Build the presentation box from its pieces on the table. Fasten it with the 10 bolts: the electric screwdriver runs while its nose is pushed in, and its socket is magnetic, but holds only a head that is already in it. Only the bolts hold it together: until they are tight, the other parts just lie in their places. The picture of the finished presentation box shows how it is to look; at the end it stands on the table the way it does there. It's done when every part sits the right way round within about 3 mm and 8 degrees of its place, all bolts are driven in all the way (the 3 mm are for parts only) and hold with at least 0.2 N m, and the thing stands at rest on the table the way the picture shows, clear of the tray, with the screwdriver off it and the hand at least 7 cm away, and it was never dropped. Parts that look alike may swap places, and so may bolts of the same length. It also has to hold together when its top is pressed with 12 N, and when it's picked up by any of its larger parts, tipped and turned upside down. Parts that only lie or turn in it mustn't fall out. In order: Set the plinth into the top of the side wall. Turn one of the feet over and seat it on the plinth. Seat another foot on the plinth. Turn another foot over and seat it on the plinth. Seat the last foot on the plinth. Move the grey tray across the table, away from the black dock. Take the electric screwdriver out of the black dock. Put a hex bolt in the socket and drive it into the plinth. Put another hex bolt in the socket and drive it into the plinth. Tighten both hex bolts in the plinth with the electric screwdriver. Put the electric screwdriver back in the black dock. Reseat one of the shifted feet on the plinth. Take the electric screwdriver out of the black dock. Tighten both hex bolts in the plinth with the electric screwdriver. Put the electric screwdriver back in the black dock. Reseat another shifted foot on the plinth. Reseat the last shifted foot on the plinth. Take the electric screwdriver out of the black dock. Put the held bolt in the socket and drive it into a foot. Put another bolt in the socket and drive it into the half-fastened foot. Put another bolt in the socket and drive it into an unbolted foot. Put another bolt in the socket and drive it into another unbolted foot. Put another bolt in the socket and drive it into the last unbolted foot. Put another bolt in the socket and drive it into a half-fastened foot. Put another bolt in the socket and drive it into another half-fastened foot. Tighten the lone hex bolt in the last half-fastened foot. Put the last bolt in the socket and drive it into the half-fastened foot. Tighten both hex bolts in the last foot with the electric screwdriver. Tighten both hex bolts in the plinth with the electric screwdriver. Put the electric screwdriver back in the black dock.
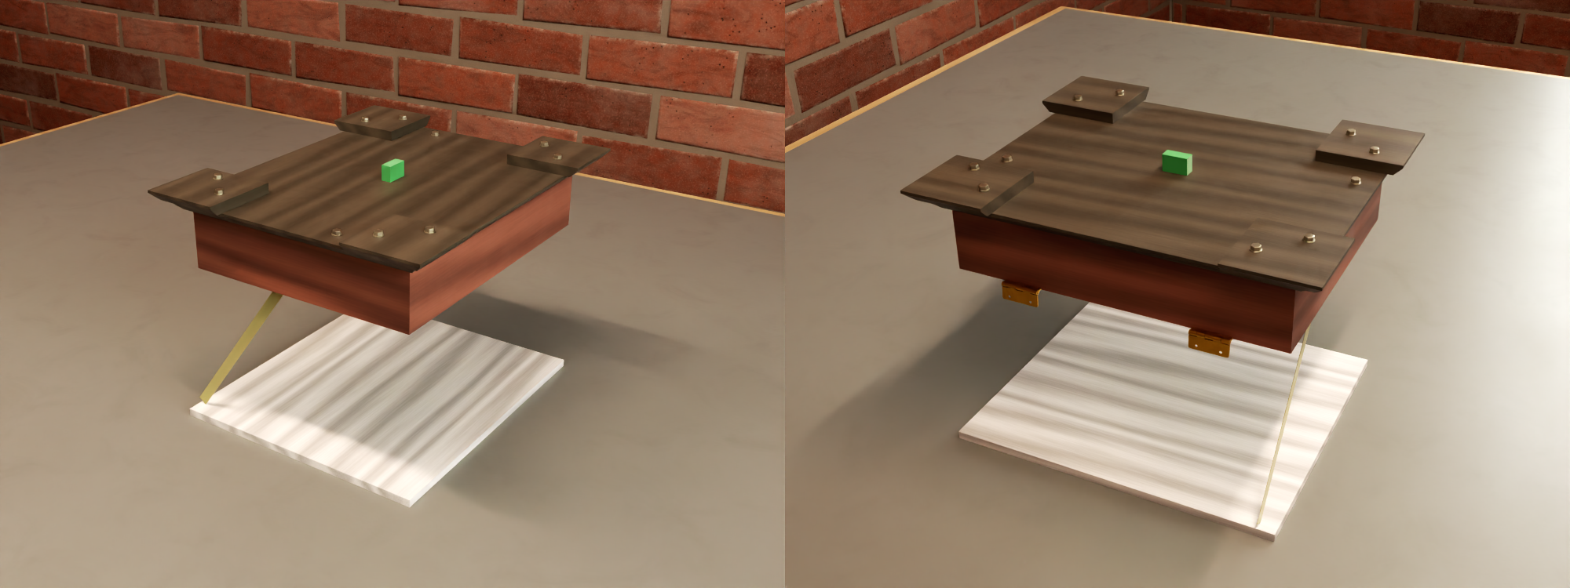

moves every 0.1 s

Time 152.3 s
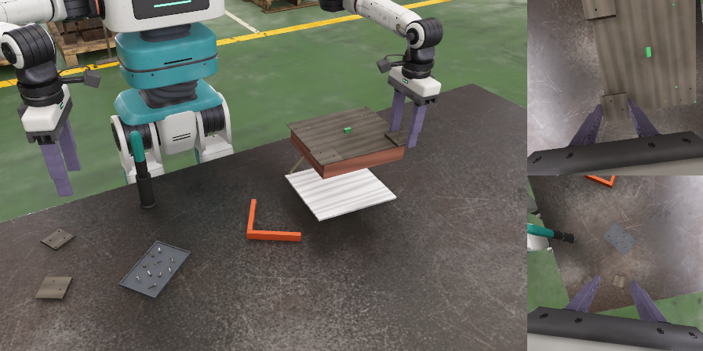C537 R407638426500600500513500401071e350576475 L587656495499600500461499592058e546584558

hold
hold
L500501500
hold
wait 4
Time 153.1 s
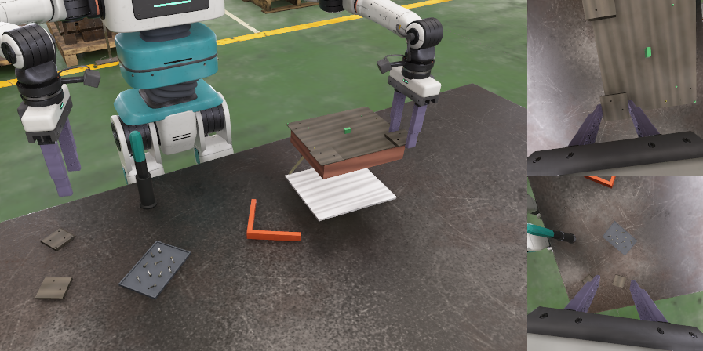C537 R407638426500600500513500401071e350576475 L587656495499600500461499592058e546584558

hold
hold
L500500500
hold
L501500500500500500514
L501500500500500500512
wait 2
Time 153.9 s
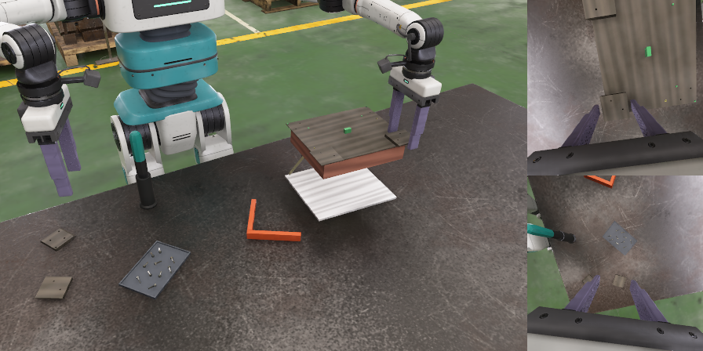C537 R407638426500600500513500401071e350576475 L587656495499600500461499592072e546584557

L499498500
L499492500
L500486501
L500484501
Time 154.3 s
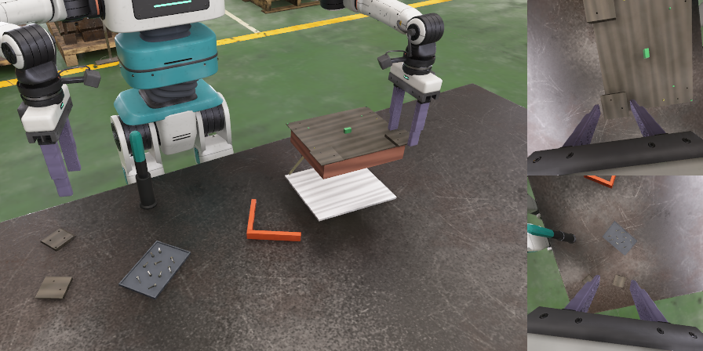C537 R407638426500600500513500401071e350576475 L587653495500600500461499592070e546582558

L500487501
hold
L500498500
hold
hold
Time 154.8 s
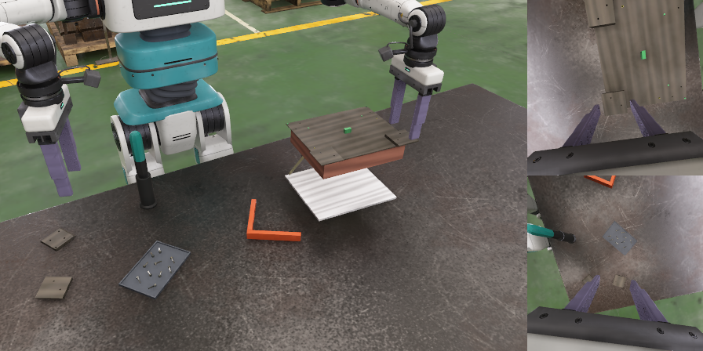C537 R407638426500600500513500401071e350576475 L587650496499600500461499592070e546580558

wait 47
R499501501500501500510
R496505503500502500500
R492511506500505500500
R486519511500509500500
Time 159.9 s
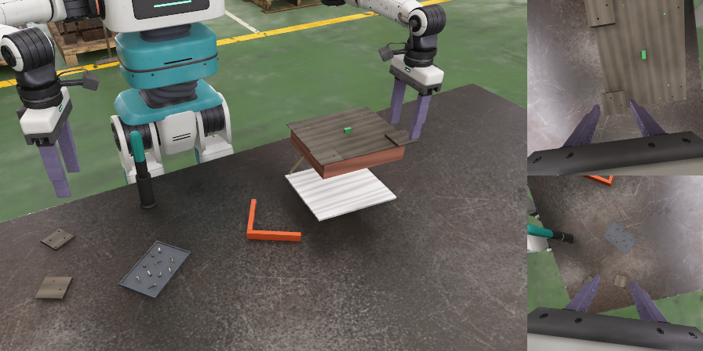C537 R405640427500600500509500400074e347577476 L587650496499600500461499592070e546580558

R481527515500512500500
R478534517500515500500
R476538518500517500500
R474539520501518499500
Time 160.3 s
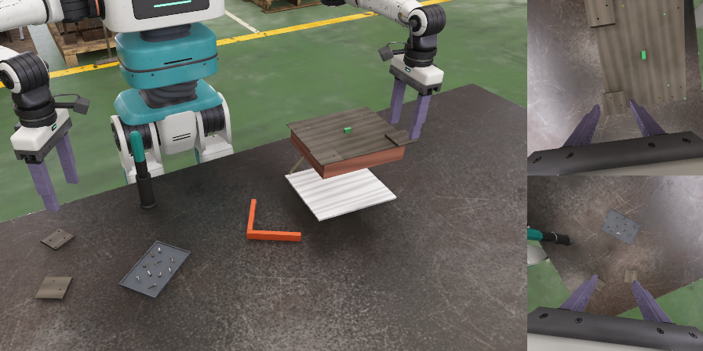C537 R395654435500600499487499401081e336582481 L587650496499600500461499592070e546580558

R474539521501518499500
R475539521500518500500
R476539520500517500500
R476540518500517500500
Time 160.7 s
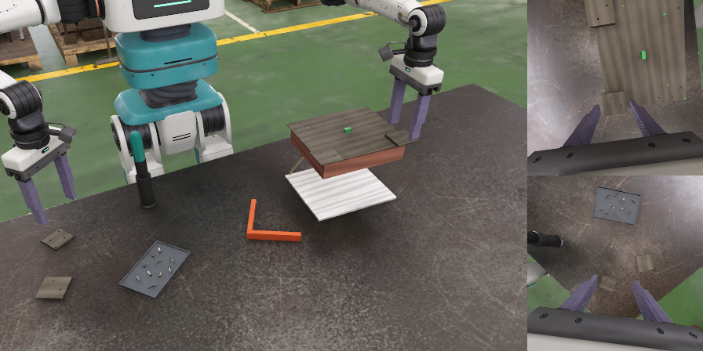C537 R384672444500600500461500408081e326588489 L587650496499600500461499592070e546580558

R476539517500516500500
R478534514500514500500
R482528511501511500500
R490519508500506500500
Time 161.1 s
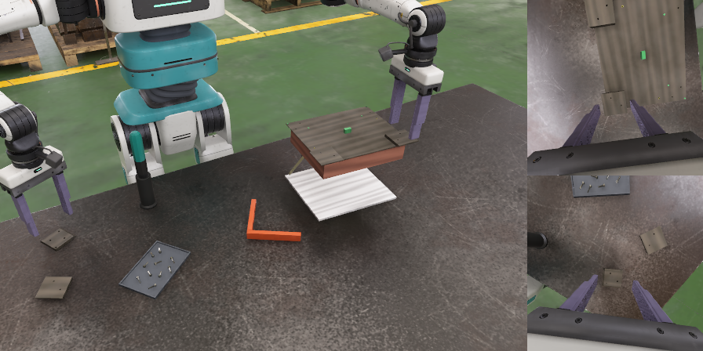C537 R375687450500600500442500419081e321591493 L586650496499600500461499592070e546580558

R495511505500503500500
hold
hold
hold
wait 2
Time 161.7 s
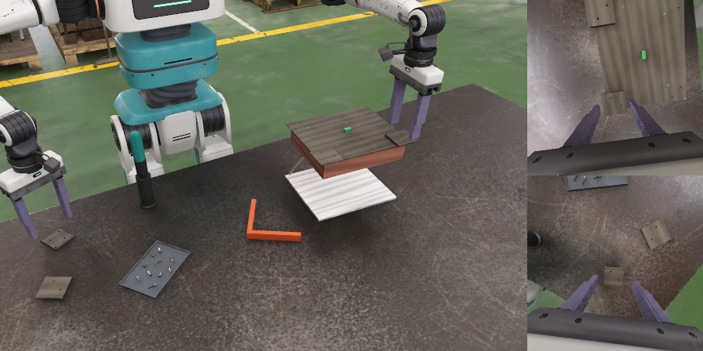C537 R373690451500600500440500420081e320591494 L587650496499600500461499592070e546580558

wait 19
R500501500500499500494
R500504501
R500508502500498500500
R500513502500496500504e503500497
